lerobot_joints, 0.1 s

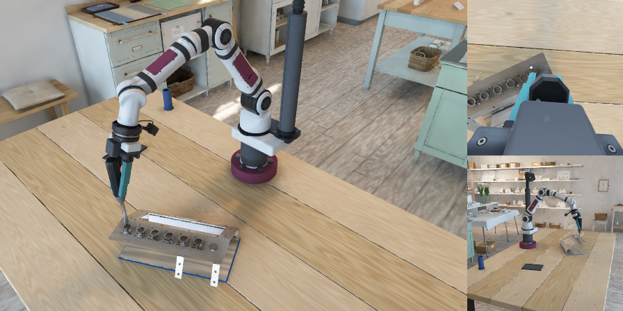R joints 2 28 84 -14 56 -15, 522 -13 236, 35 0 -94, -2 -100 -1, 28. Camera 838 678 850, -59 -55 -59, -68 73 0
{"j1.pos": 1.6, "j2.pos": 27.8, "j3.pos": 84.2, "j4.pos": -14.5, "j5.pos": 55.5, "j6.pos": -15.4, "grip.pos": 35}

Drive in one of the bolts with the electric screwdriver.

{"j1.pos": 1.6, "j2.pos": 28.1, "j3.pos": 83.7, "j4.pos": -14.5, "j5.pos": 55.9, "j6.pos": -15.6, "grip.pos": 0}
